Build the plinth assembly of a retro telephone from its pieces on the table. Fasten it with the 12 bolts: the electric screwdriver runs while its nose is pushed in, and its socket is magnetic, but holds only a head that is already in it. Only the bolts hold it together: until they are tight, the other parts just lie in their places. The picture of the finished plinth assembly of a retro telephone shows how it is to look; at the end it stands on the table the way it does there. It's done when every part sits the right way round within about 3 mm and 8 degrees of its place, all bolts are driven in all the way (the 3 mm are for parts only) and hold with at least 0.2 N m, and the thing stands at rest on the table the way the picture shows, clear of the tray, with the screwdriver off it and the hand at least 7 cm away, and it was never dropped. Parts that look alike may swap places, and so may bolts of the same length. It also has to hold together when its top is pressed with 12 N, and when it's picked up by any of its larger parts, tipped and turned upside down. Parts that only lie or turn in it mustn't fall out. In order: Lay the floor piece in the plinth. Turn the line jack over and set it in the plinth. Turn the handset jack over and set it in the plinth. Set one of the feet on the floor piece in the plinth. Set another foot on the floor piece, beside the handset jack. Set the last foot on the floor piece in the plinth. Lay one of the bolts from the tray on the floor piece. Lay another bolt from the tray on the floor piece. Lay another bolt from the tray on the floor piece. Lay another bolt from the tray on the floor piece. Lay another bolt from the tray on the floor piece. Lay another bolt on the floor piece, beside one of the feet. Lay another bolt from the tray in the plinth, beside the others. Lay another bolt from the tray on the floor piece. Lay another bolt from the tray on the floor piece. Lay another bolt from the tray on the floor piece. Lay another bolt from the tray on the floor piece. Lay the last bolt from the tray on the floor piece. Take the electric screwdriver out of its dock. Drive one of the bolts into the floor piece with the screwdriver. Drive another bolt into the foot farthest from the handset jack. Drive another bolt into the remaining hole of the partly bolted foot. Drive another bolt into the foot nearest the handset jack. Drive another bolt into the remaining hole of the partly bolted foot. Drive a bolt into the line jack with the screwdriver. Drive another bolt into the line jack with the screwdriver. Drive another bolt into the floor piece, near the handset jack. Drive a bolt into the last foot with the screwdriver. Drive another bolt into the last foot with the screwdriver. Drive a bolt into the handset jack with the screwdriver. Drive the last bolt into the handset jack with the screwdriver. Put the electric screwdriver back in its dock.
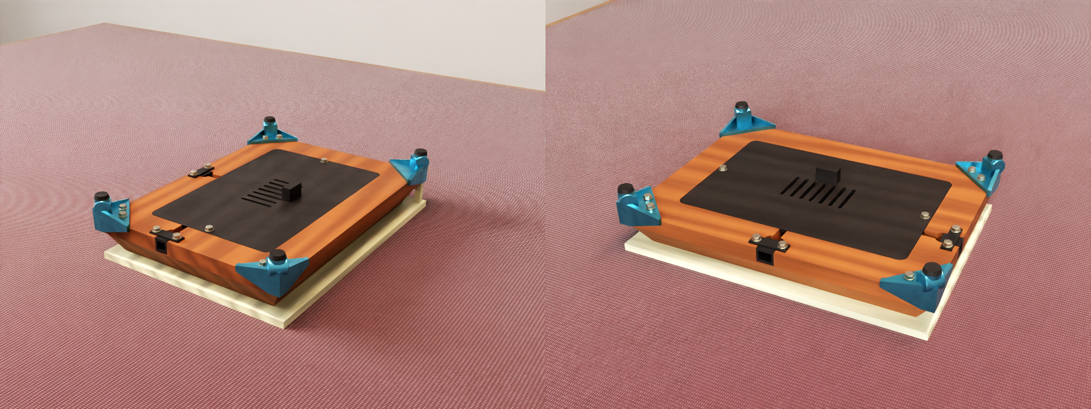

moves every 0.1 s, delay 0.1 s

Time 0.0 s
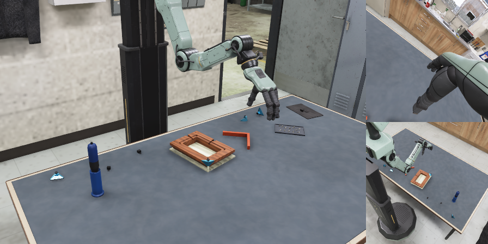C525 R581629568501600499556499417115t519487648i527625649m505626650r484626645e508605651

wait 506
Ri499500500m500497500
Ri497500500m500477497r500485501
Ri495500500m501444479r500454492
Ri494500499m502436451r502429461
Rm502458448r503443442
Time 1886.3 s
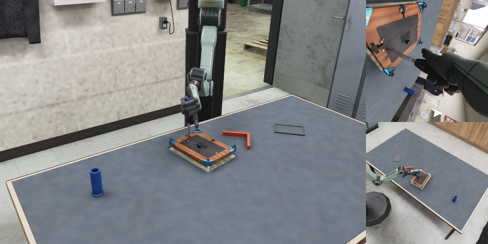C525 R497656606425539447560506420000t581614594i528539588m507536572r484535562e534670731

R488502506495500490500
R487503507494500489500
R487504506494500489500
R487505506495501489500
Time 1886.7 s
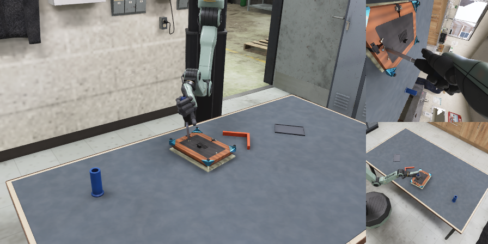C525 R493658608431545444560493420000t581614594i528539588m507536572r484535562e531671735

R486505506495501488500
R487506506494500489500
R489505505495500490500
R491503504496500492500
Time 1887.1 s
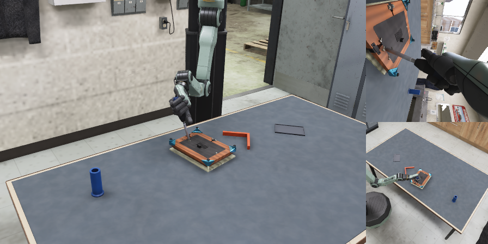C525 R488660610438551440557477421000t581614594i528539588m507536572r484535562e529673739

R494496502
R496489503500501498500
R495483505501504495500
R493483508503507492500
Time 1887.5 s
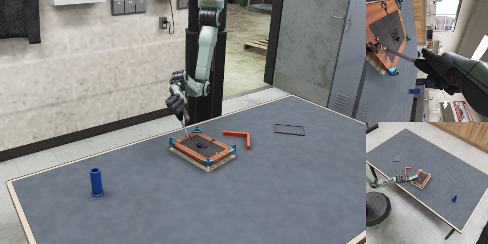C525 R485659612442553438555470422000t581614594i528539588m507536572r484535562e528673740

R491489510504510489500
R490495512504512488500
R490500513505513487500
R491503514505513487500
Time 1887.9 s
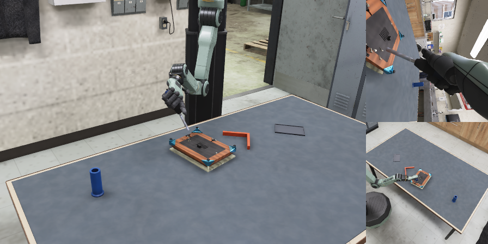C525 R481655616443564449539466414000t581614594i528539588m507536572r484535562e526671737

R492507514505513487500
R494510514505513487500
R495511515505512487500
R496513516504512487500
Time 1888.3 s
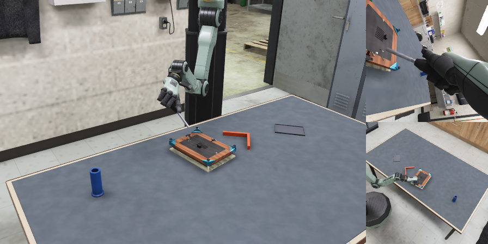C525 R478659623449578464514467407000t581614594i528539588m507536572r484535562e525671735

R497515517504513487500
R498518517505513487500
R499521517505512487500
R500524516505511488500
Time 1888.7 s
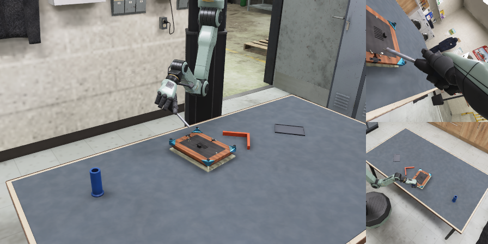C525 R477666630460589478490472405000t581614594i528539588m507536572r484535561e526671737

R501525512503508491500
R502522507502505494500
R502512504
R501502501
